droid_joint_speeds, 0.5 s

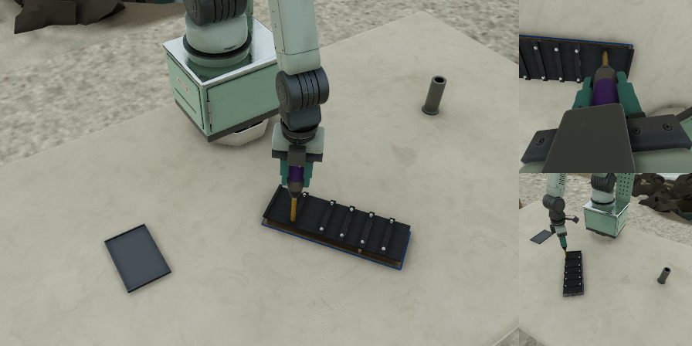R joints 3 32 -4 123 5 24 29, 393 -73 166, 0 0 -100, -64 -77 0, 33. Camera 944 -500 898, -59 36 -72, 53 85 -1

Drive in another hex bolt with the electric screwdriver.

[0.00, -0.10, 0.01, 0.01, -0.04, 0.08, -0.06, 1.00]
